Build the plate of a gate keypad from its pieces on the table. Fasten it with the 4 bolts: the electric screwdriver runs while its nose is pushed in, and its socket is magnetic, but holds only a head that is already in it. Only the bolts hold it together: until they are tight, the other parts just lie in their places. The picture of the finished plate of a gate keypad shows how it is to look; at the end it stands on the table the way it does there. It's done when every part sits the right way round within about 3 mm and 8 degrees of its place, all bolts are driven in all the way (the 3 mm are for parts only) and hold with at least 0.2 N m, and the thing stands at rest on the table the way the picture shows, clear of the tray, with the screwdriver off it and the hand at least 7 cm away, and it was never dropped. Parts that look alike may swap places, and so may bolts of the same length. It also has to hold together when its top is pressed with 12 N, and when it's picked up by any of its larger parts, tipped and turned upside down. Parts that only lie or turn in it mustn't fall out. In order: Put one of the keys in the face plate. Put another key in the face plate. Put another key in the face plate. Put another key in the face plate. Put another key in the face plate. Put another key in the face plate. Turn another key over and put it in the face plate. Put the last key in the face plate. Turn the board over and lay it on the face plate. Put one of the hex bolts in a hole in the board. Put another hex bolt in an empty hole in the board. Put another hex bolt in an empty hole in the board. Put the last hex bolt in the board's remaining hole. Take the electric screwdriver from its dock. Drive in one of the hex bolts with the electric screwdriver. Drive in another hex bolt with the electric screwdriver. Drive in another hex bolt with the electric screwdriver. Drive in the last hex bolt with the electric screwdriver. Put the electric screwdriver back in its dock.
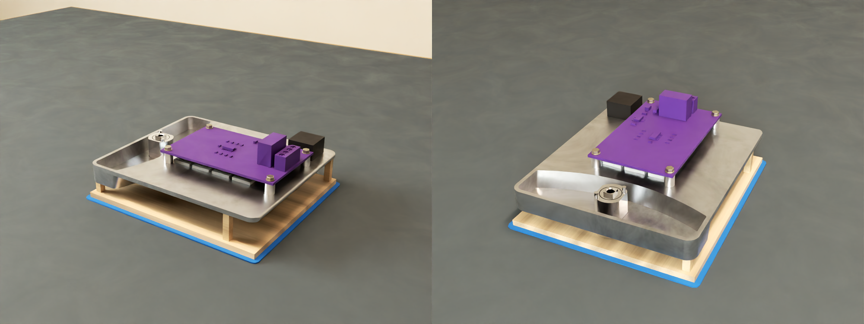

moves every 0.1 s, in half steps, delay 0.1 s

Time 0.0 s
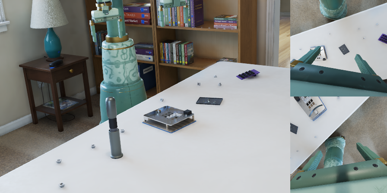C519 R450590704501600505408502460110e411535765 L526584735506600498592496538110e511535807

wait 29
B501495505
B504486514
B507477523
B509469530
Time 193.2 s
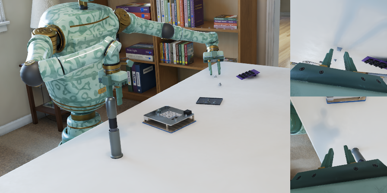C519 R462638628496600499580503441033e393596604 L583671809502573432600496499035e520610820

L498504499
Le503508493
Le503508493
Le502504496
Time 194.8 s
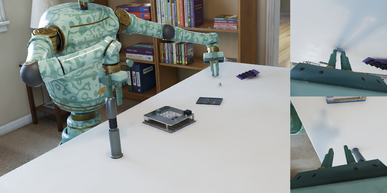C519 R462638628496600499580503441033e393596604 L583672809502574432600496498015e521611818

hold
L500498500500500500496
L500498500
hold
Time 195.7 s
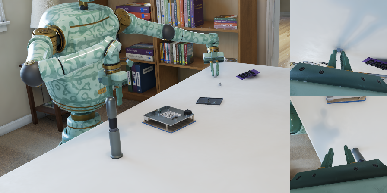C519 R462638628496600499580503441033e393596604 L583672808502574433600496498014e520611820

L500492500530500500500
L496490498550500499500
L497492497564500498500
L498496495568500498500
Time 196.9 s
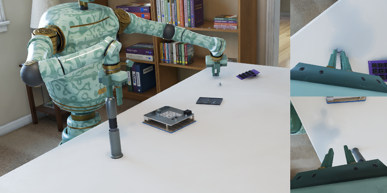C519 R462638628496600499580503441033e393596604 L583672804507586551600496493014e524612813

L498502499519500501500
L497502501508500501500
hold
hold
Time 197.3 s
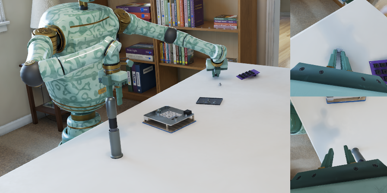C519 R462638628496600499580503441033e393596604 L582673804507579561600497493014e524614810

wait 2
L500500500
L500502500
L498504499
L498504499
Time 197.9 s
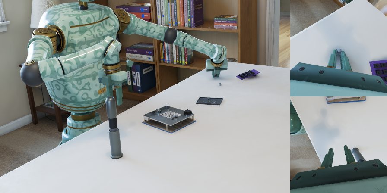C519 R462638628496600499580503441033e393596604 L582674804507579560600497493014e525614809

hold
L499498502
L499498502
hold
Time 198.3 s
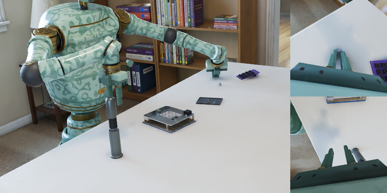C519 R462638628496600499580503441033e393596604 L582674804507579560600497493014e524614810

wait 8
L500500500500500500520
hold
hold
hold
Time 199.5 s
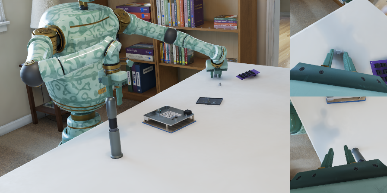C519 R462638628496600499580503441033e393596604 L582674804507579560600497493034e525614809

hold
L499496502
L497494501
L498490499496500500500
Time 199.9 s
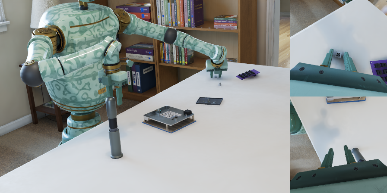C519 R462638628496600499580503441033e393596604 L582673804507579560600497493034e524614810

L498484495491500501500
L500482494480500500500
L500484496470500500500
L499486497471500501500
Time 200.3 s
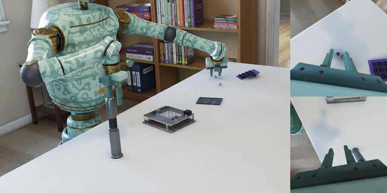C519 R462638628496600499580503441033e393596604 L582670803507585552600497493034e523610815

L499488497482500501500
L499490497491500501500
hold
hold
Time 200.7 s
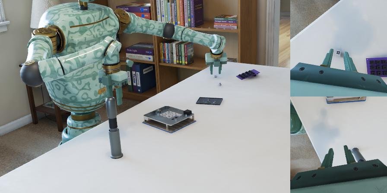C519 R462638628496600499580503441033e393596604 L582668803506591541600496493034e523608818

hold
L500500500
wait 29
L499504502
L500510504
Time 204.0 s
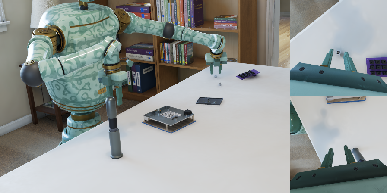C519 R462638628496600499580503441033e393596604 L582668803506591541600496493034e523608817

L500514506500502500500
L498516506
L498512504
L499506502
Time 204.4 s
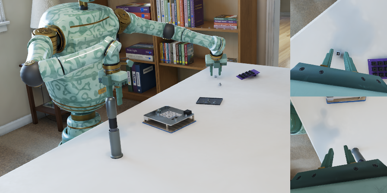C519 R462638628496600499580503441033e393596604 L582671804506591541600497493034e522609817

L499502502
hold
hold
L498500499500500500496
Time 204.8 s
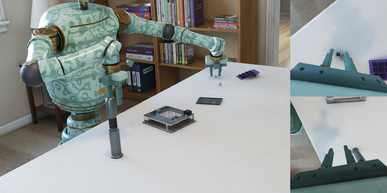C519 R462638628496600499580503441033e393596604 L582672804506591541600497492034e522610817

hold
L500500500500500500496
hold
L500498500500500500496
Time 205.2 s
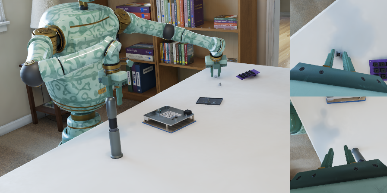C519 R462638628496600499580503441033e393596604 L582672804506591541600497493026e522610817

L498498499
L498500499500500500496
hold
L499500502500500500496
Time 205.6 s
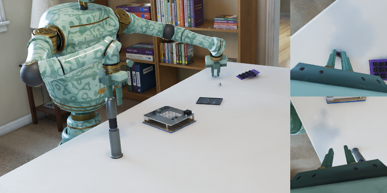C519 R462638628496600499580503441033e393596604 L582672804506591541600497493018e522610817

hold
hold
hold
L500498500500500500496
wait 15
L498498499
L495488491500502500500
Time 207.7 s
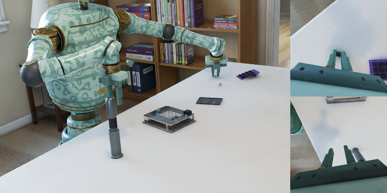C519 R462638628496600499580503441033e393596604 L582672804506591541600497492017e522610817

L491474479500504500500
L482468456497512503500
L470470427492524508500
L463478411489532511500
